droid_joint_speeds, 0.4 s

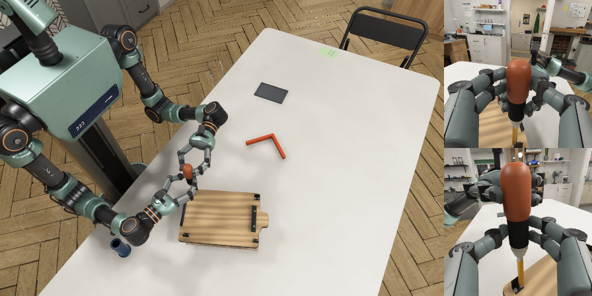R joints 8 1 100 88 -79 19, 500 -15 217, 19 98 -1, 98 -19 0, 23, tips 0 -20 144, 12 20 146, -12 20 146. L joints 13 -2 106 81 -84 29, 501 -3 266, 16 -99 -6, -99 -16 1, 27, tips 0 23 145, 12 -21 146, -12 -21 146. Torso joints 671. Base. Camera 869 -334 1088, -32 46 -83, 86 51 -5

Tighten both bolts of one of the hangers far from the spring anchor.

[-0.01, -0.01, -0.02, -0.01, 0.00, -0.02, 0.94, 0.000, 0.000, 0.000, 0.000, 0.000, 0.000, 0.000, 0.000, 0.000, 0.00, 0.01, -0.02, 0.01, 0.01, -0.02, 0.90, 0.000, 0.000, 0.000, 0.000, 0.000, 0.000, 0.000, 0.000, 0.000, 0.000, 0.000, 0.000, 0.000]
